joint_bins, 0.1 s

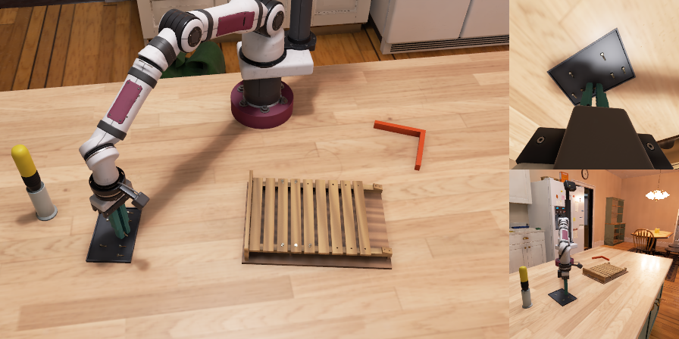R joints 43 64 59 -18 67 72, 390 -362 27, 0 0 -100, -72 69 0, 6. Camera 1131 -171 995, -67 9 -74, 13 99 0

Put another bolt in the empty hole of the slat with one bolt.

128 128 129 128 127 135 41
